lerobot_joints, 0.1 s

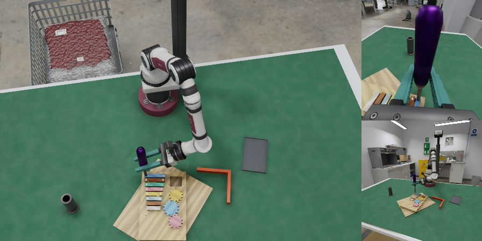R joints -18 45 112 -93 92 -51, 353 -112 147, 0 -93 -36, -100 0 0, 31. Camera 978 -49 1504, -50 7 -87, 16 99 -1
{"j1.pos": -18.0, "j2.pos": 44.9, "j3.pos": 111.7, "j4.pos": -93.3, "j5.pos": 92.3, "j6.pos": -50.9, "grip.pos": 38}

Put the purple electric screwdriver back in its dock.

{"j1.pos": -18.1, "j2.pos": 45.4, "j3.pos": 111.7, "j4.pos": -93.4, "j5.pos": 92.1, "j6.pos": -50.3, "grip.pos": 0}
